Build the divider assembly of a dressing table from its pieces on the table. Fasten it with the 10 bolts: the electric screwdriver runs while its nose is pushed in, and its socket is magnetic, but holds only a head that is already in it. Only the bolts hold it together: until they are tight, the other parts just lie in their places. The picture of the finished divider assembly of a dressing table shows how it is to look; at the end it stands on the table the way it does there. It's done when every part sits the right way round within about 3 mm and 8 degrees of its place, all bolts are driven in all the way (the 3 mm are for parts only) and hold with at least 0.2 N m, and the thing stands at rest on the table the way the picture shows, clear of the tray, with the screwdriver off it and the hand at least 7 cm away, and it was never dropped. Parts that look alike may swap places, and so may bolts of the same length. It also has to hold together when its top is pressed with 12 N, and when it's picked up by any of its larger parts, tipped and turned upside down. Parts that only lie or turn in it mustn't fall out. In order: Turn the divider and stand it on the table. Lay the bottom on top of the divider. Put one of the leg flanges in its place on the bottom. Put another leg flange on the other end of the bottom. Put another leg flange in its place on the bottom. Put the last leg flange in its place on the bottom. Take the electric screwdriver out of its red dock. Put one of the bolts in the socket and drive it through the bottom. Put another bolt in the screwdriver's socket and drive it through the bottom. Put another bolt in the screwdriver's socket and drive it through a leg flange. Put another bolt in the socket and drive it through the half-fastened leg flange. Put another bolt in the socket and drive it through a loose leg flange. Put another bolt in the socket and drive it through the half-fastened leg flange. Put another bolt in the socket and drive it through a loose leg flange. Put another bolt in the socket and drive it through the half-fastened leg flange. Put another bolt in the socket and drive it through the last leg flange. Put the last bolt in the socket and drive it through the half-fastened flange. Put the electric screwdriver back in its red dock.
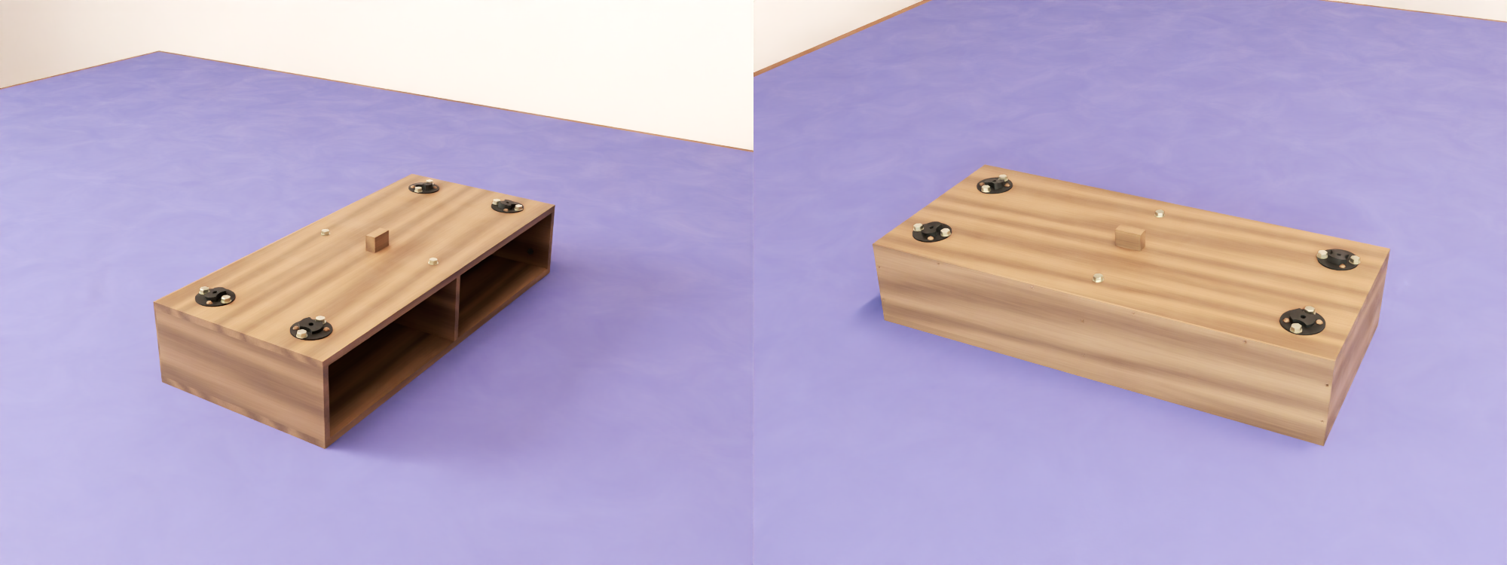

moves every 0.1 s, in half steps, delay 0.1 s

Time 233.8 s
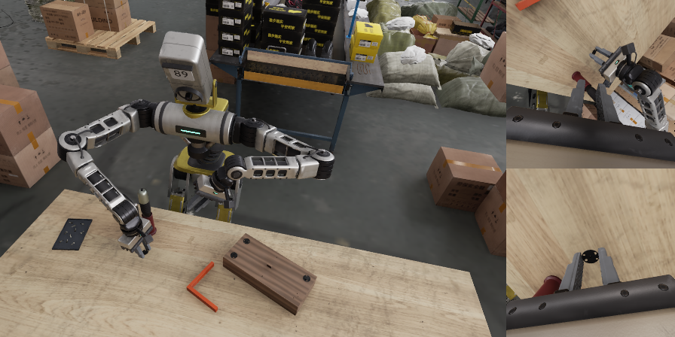C540 R425756425519598502462509408025e365674467 L467707435437577490429437468019e570671460

R545430489491466442500 L502504487541454528500
R545430489488468441500 L502504487543456528500
R545430489484470440500 L502506487545458527500
R545430489480472439500 L502506487546460529500
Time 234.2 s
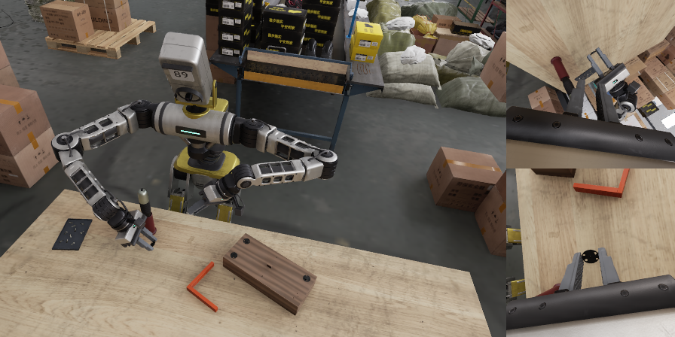C540 R435740423558581504491512401025e357681473 L467707433425565488461442428019e575675465

R542428488478474440500e494546513 L502504489548462528500
R542426488476478441500 L502504489548464528500
R542424488472480442500 L502504487550466530500
R543426490472484442500 L502502487553468531500
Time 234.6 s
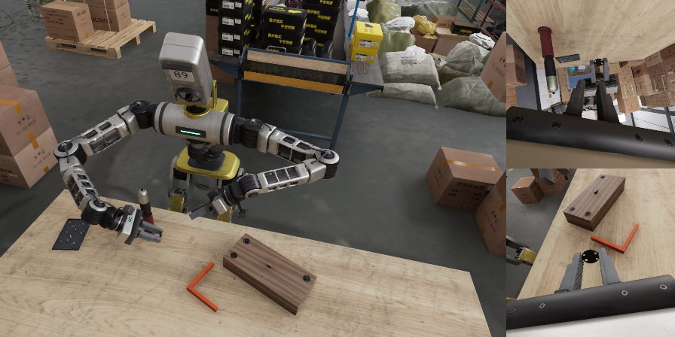C540 R444724420587549506511493401025e355691476 L467708430416552487495468405019e578678470

R546434491473488446500 L502502487552470529500
R549446494476492453500 L502504489554472528500
R544468498486496471500 L504504488554476530500
R536490501 L504502486555478532500
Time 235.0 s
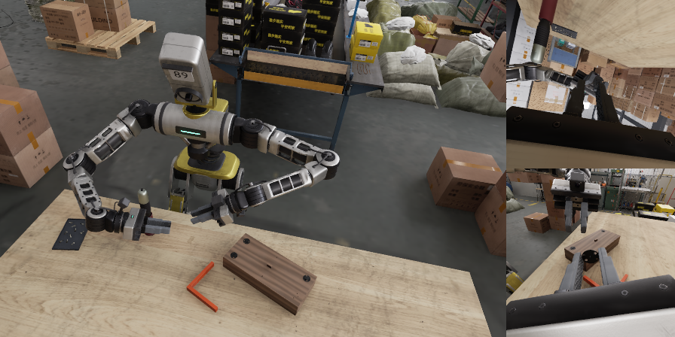C540 R453711419598516507512470405025e360703476 L468709427409538486520510403019e579681472

R522500501499500498500 L502502489556480530500
L502504489558482529500
L504502488559486531500
L504502488559488531500
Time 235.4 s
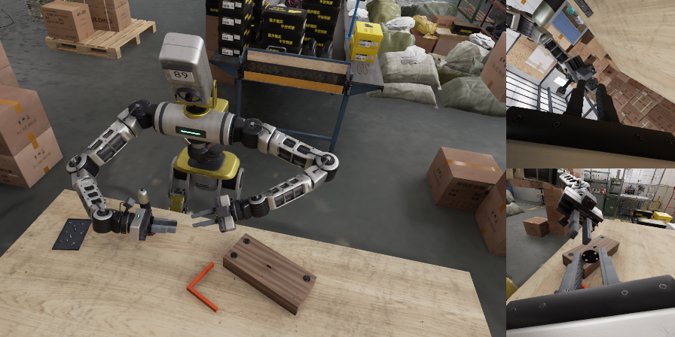C540 R457710419599514507511469405025e363705475 L469709424404523485525555421019e580685474

L504502488559490531500
L501502489557492531500
L490502489552494529500
L477502489544498523500
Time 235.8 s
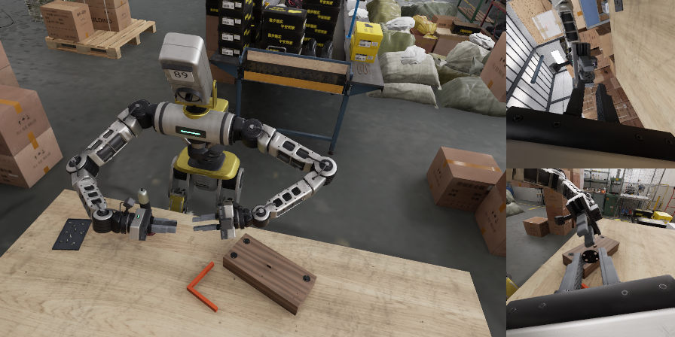C540 R457710419599514507511470405025e363705475 L469710422401506485513588454019e579690474

L469502489528500514500
L468500492
L478500497
L493500498500500500500
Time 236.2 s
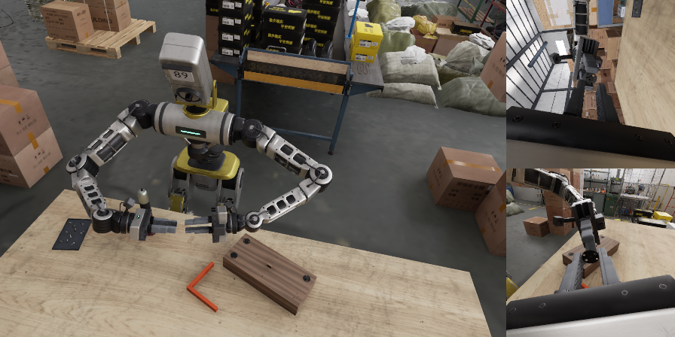C540 R457710419599514507511470405025e363705475 L463710419401500485505595469019e575694469

hold
hold
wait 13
L498500501
L487498498501506497500
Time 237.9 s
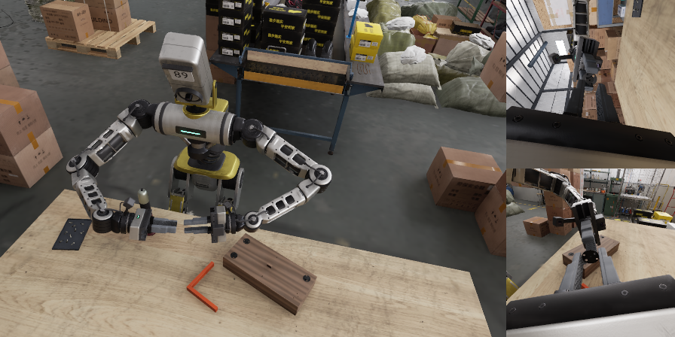C540 R457710419599514507511470405025e363705475 L463710419401500485505595469019e575695469

L474498498501512496500
L472498497501512496500
L478500497
L487498500
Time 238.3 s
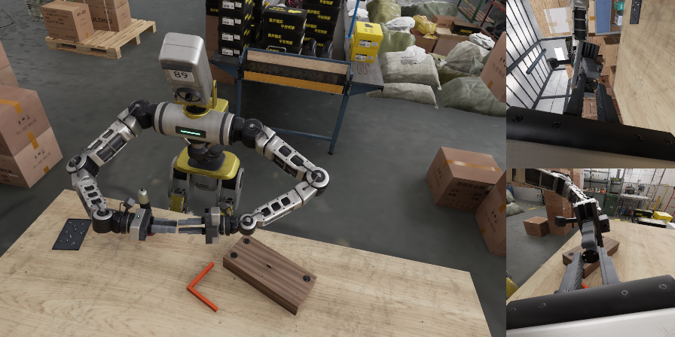C540 R457710419599514507511470405025e363705475 L458710419400503492505595470019e572694464

hold
L500500500
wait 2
L497500499
L493502498
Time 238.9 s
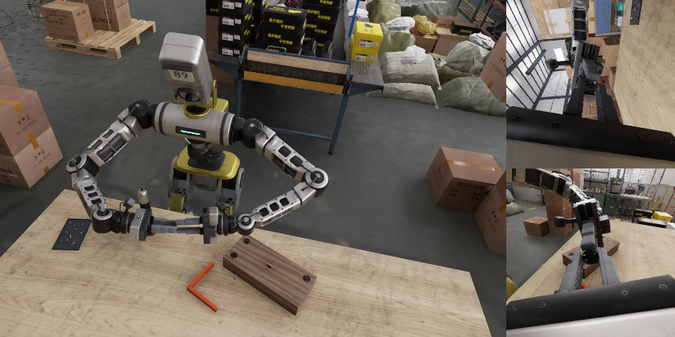C540 R457710419599514507511470405025e363705475 L457710419400503492505595470019e571694463

L493502498
hold
L500500500500500500497
L500500500500500500496
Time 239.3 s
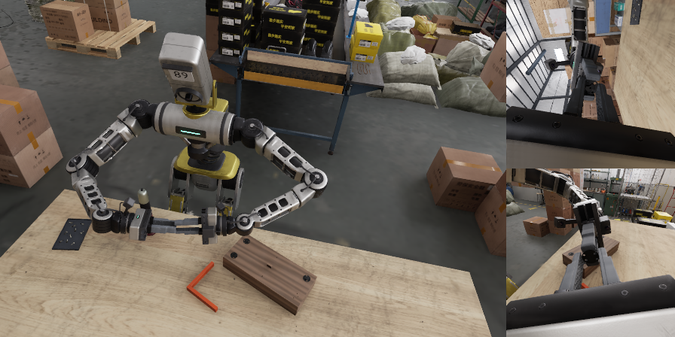C540 R457710419599514507511470405025e363705475 L456710418400503492505595470018e570694462

L500500500500500500497
hold
hold
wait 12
R500500500500500500515
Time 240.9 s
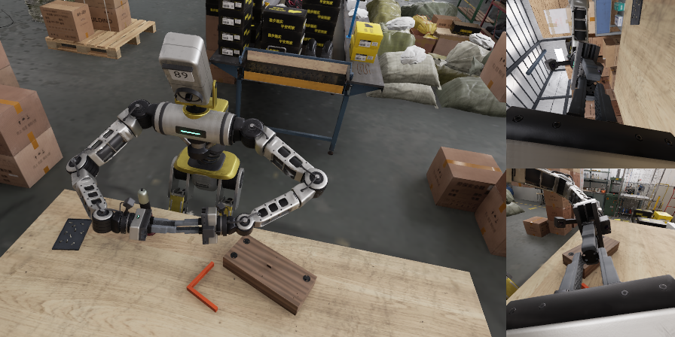C540 R457710419599514507511470405025e363705475 L456710419400503492505595470014e570694462

R500500500500500500509
hold
R500500500
hold
R485498499 L515500499499500498500
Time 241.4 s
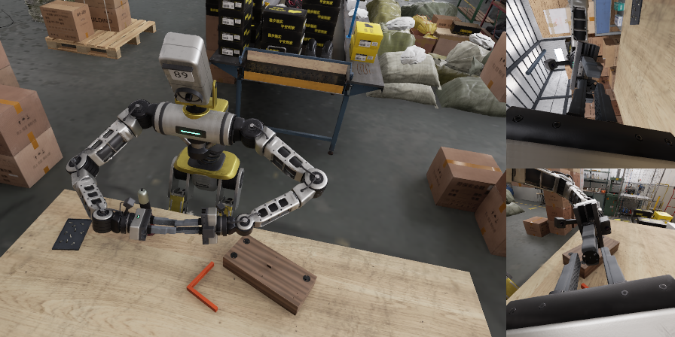C540 R457710419599514507511470405034e363705475 L456710418400503492505595470014e570694462

R465496497 L536502501499500496500
R441496499501500504500 L561510494490502484500
R421502503503500508497e462478525 L579520484482504470500
R412516515508502518508 L588528474478504459500
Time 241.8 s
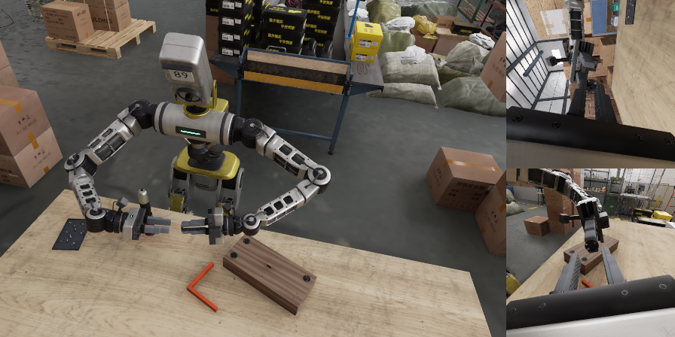C540 R450710418599515507512470405034e360704477 L463711418401508492510594467014e574691466

R411532530514502529497 L593534469476506453500
R412542540517504537500 L596538466475510449500
R413546542518506540497 L599538467474514448500
R414548544518508542500 L599536469475518449500
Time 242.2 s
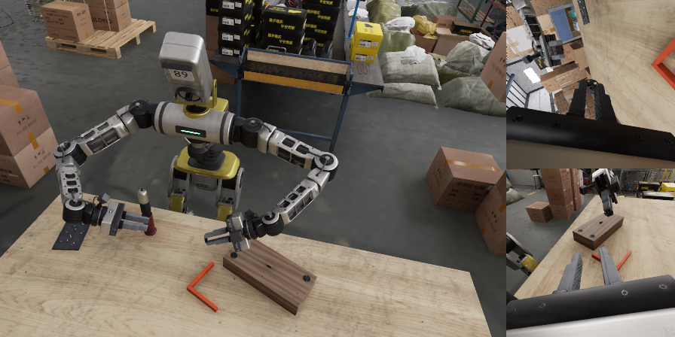C540 R431716424594533507514481403028e349697486 L483718412408539493537578450014e578682471

R414548544518508542497 L601534468476520449500
R414548544518510540500 L601534468478520448500
R414548544516512541497e471464546 L601534468481522449500
R412546545515514544500 L601534468483526449500
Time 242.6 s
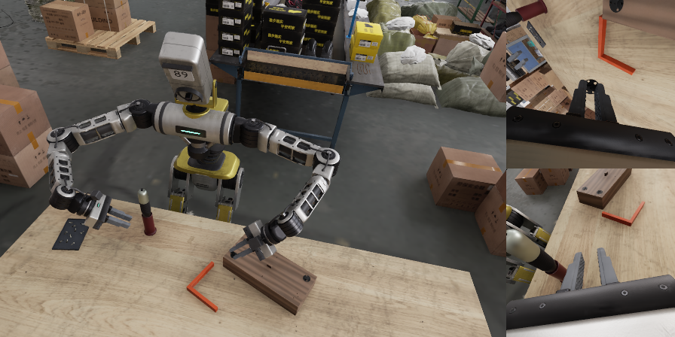C540 R412726433580560507510498401022e340690496 L506725405428569494554550432014e579678472

R412546545515514544497 L602534465485528448500
R412548545512516542500 L602534465489530449500
R411546543510516541497 L603532467492532450500e480488471
R411544543510518541500 L603530467494532449500
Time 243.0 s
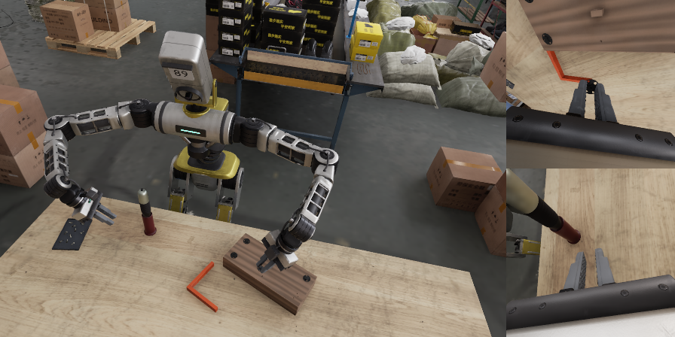C540 R393736443558581506497510401016e335684507 L528733398458591497552521417014e576676468

R409544543508518542497 L603528467496532451500
R409546543506520542500 L590538472499530458500
R409544543504520543500 L567548480499524466500
R409542543503520541500 L538550487499514479500
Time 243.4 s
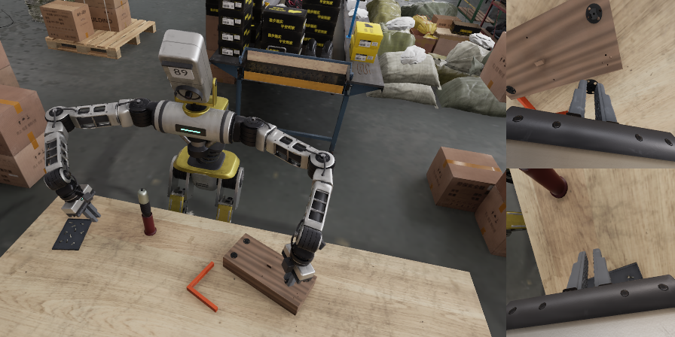C540 R373746452531595505480512403010e332681517 L550740392491600500536503407014e572675462

R409540543501522542500 L513544494499506492500
R420544538499520536500 L499528498
R436548530499514528503
R461546517500508519500 L497502499
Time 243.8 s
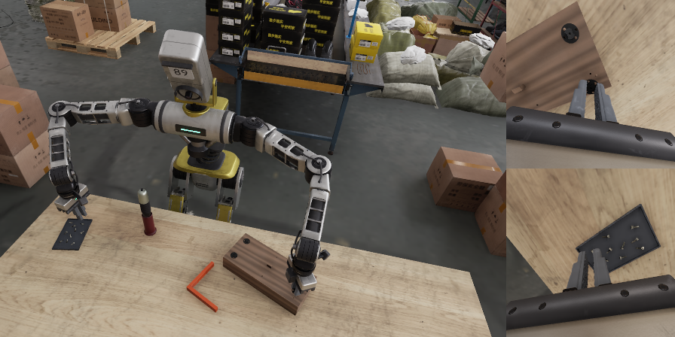C540 R354756461503600503462504408010e331681525 L556748390500600500530500405014e570678459

R484538508501504508497
R497524503
R500510500
hold
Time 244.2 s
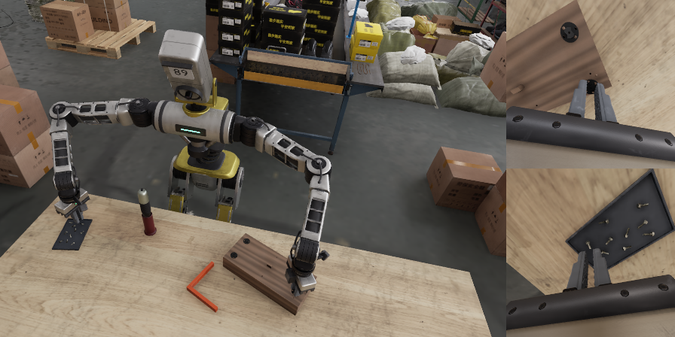C540 R348764464494600504458501409010e331682526 L555749390500600500530500405014e570678459

hold
hold
R500500500500500500503
hold
R500500500500500500497
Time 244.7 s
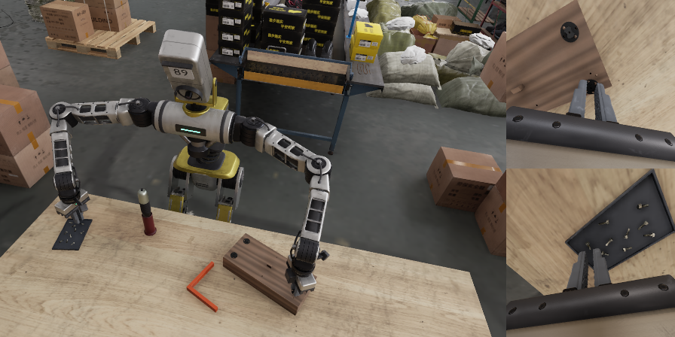C540 R348764464494600503458501409012e331682526 L555749390500600500530500405014e570678459

hold
hold
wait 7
L502510499502500499500
L506522498504500501500
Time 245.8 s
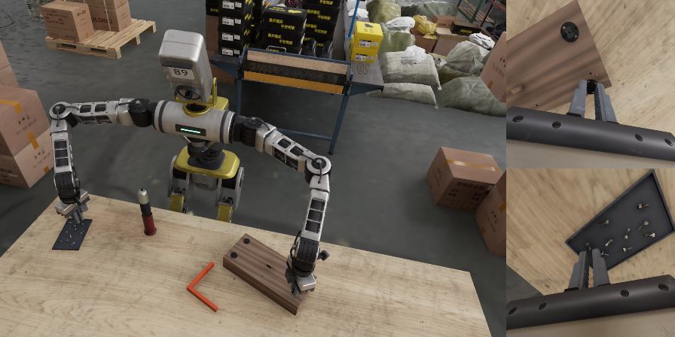C540 R348764464494600503458501409008e331682526 L555749390500600500530500405014e570678459

L506526498
L504522499
L500516500
L500510500
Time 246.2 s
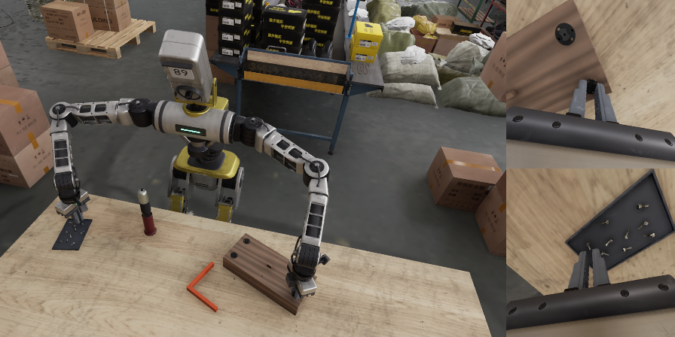C540 R348764464494600503458501409008e331682526 L556753390500600502530502405014e568680458

L500504500
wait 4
L500500500500500500508
hold
hold
hold
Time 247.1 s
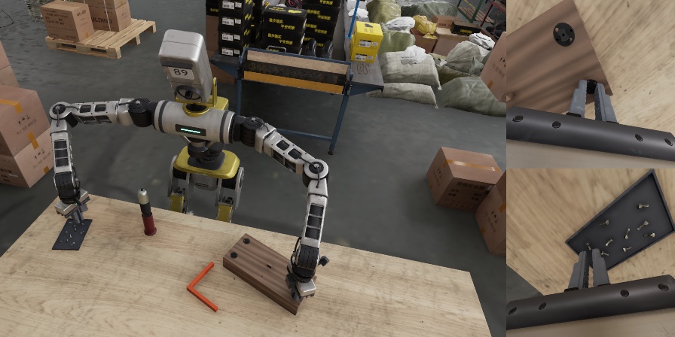C540 R348764464494600503458501409008e331682526 L556755390500600502530502405014e568680457

hold
hold
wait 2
L500496500
L500484500
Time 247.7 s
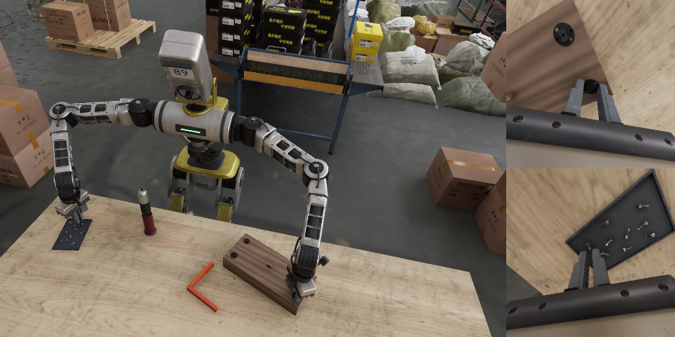C540 R348764464494600503458501409008e331682526 L556755390500600502530502405022e568680457

L500470500
L500462500
L500464500
L500470500
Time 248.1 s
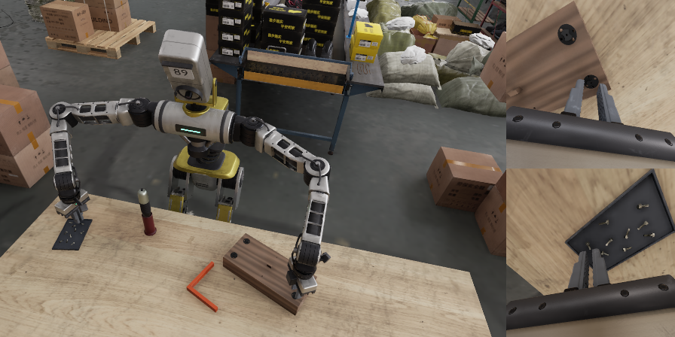C540 R348764464494600503458501409008e331682526 L556749390500600502530502405022e569678458

L500482500
L500492500
hold
hold
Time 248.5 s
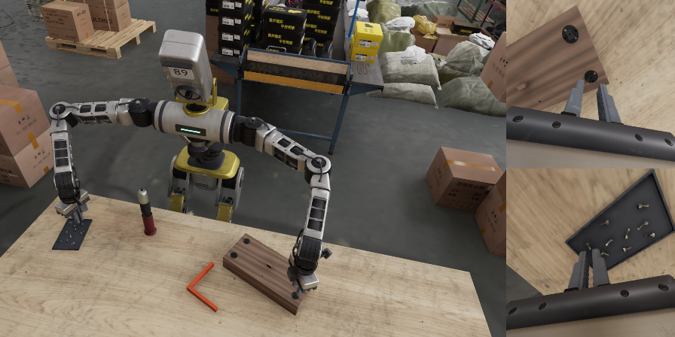C540 R348764464494600503458501409008e331682526 L556745390500600502530502405022e569677459

L500500500
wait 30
L496494501500502500500
L489478506500506500500
L473466513500516500530
L446466527500532500500
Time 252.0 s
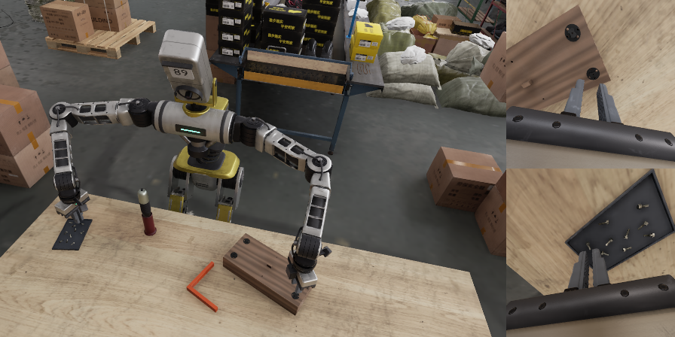C540 R348764464494600503458501409008e331682526 L555742391500600502527502404022e570676459

L422472539501544502500
L414476546501548502500
L410476547500550500500
L408474548500550500500e497486497
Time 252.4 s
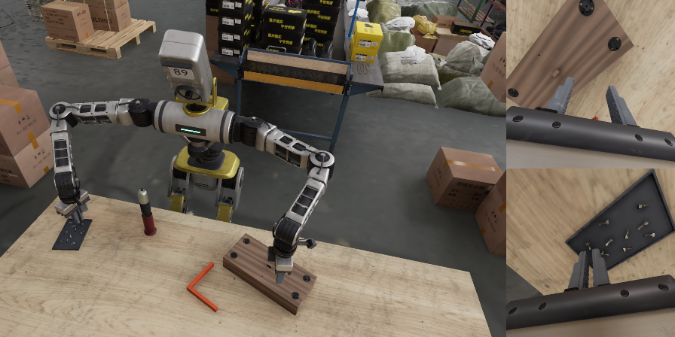C540 R348764464494600503458501409008e331682526 L538736399500600501495501400052e572674462

L408474548501550502500
L408474546501552502500
L408474546501552502500
L408472546501550502500
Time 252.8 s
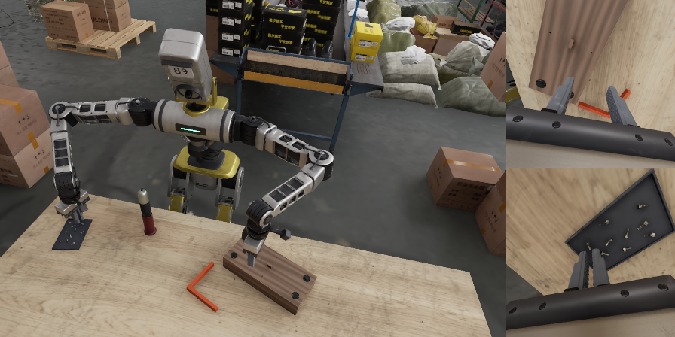C540 R348764464494600503458501409008e331682525 L518730409500600501457501410052e570672460

L410472545501550502500e467482471
L410474545500550500500
L408474546500550500500
L408472548501550502500
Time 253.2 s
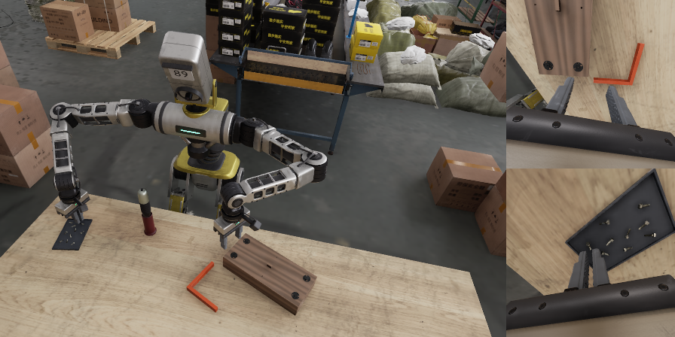C540 R348764464494600504458501409008e331683526 L498724419501600500427501432052e563668453

L408474548501550502500
L410474545501550502500
R500500500 L410474545500550500500
L412474545500550500500e426476468
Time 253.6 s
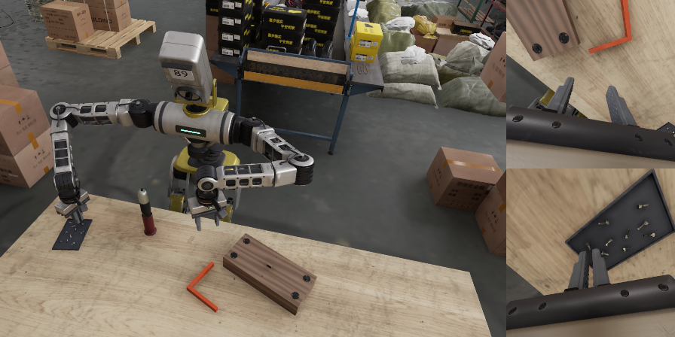C540 R348764464494600503458501409008e331683526 L479718429500600501407500464052e551665445

L410474547501550502500
L410474547501550502500
L410474547500550500500
L410474545499550503500
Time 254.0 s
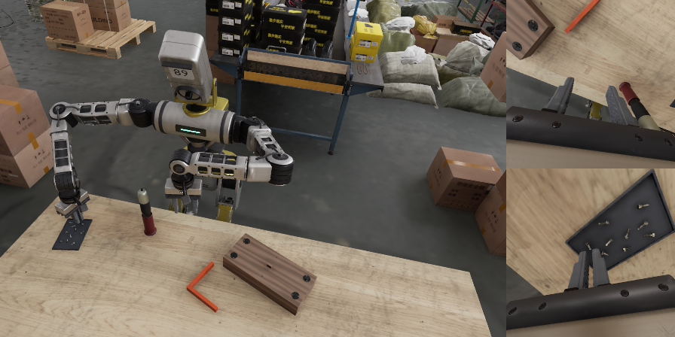C540 R348764464494600503458501409008e331683526 L459713439500600501400500502052e533660439

L410474545501550502500
L410474547500550500500
L408474548500550500500
L410474545501550502500
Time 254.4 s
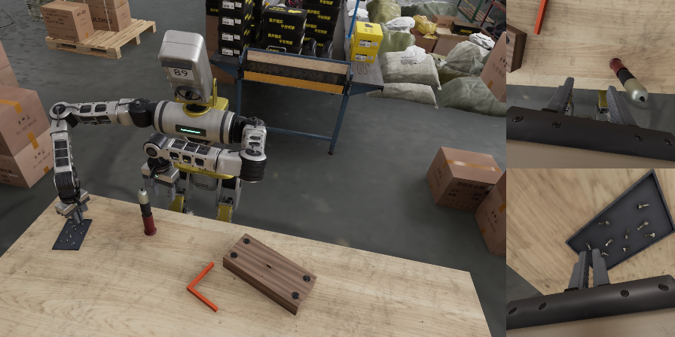C540 R348764464494600503458501409008e331683526 L439707449500600500408500539052e513657437

L415478543501548502500
L422486539499544503500
L437500532498536501500
L466520518500520500500
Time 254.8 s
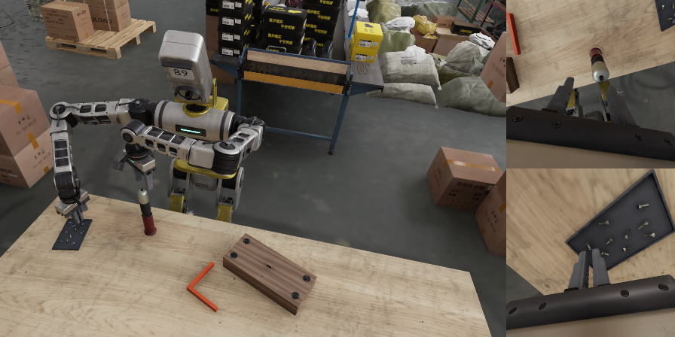C540 R348764464494600503458501409008e331683526 L421703458500600500427500568052e493655441

L489528506501506502500
L499516498
hold
L500500500
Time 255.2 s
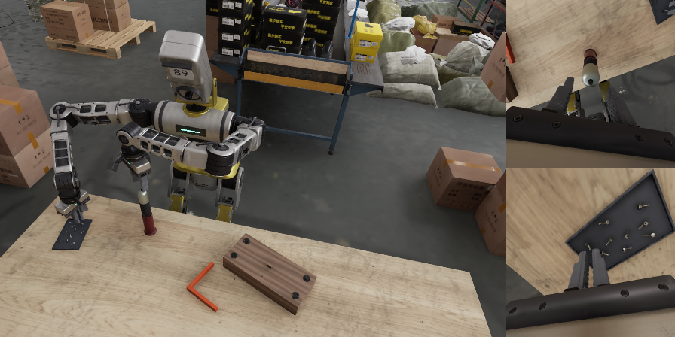C540 R348764464494600503458501409008e331683526 L419707459499600500431499572052e488657442

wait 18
L500502500
L501520502
L501542502
L501562502
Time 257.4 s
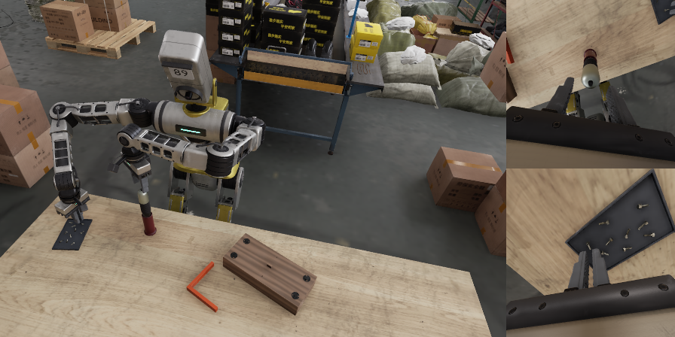C540 R348764464494600503458501409008e331683526 L419710460500600500431499572052e488658441

L501574502
L498570501
L498560501
L500544500
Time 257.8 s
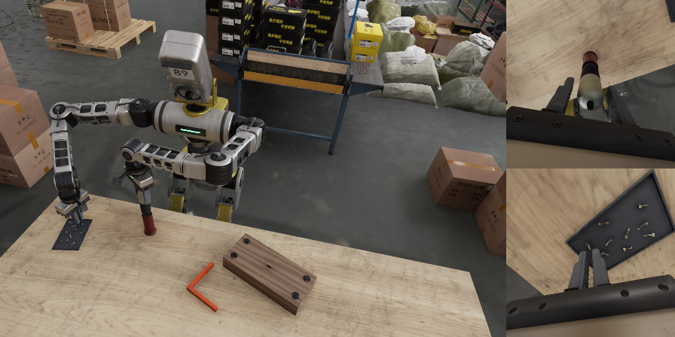C540 R348764464494600503458501409008e331683526 L419724460500600500431499572052e488665440

L501530502
L500516500
hold
hold
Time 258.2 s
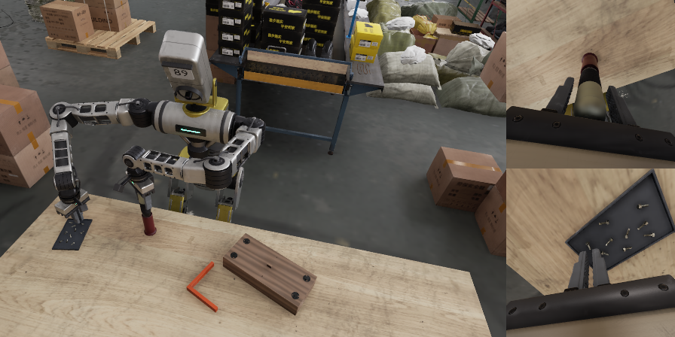C540 R348764464494600503458501409008e331683526 L419730460499600500431499572052e488669440

L500498500500500500460
L500498500500500500460
L500500500500500500460
L499500503500500500490
L499500503500500500490
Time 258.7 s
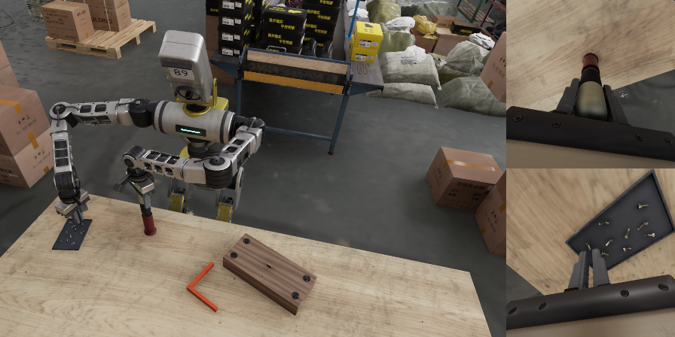C540 R348764464494600503458501409008e331683526 L419730460500600500431500572036e488669440

L499500503500500500490
hold
hold
hold
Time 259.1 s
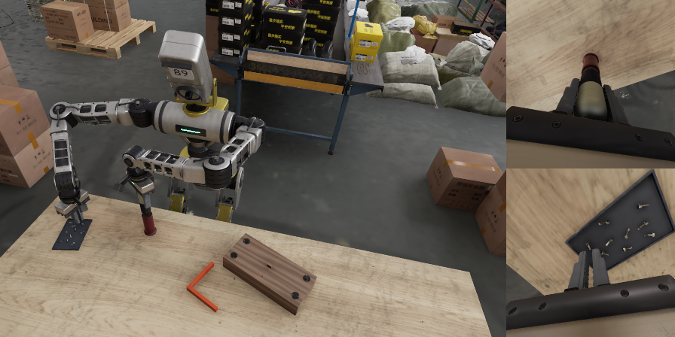C540 R348764464494600503458501409008e331683526 L419730460500600499431501572036e487669440

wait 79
R500502500
R499514503
R497526503500502500500
R497528503
R499522503
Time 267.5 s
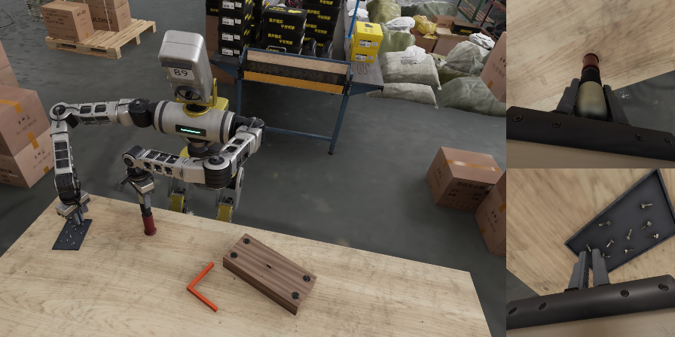C540 R348767464494600504458501409008e331683525 L419730460500600499431501572036e487669440

R499512503
R500506500
R500506500500500500492
hold
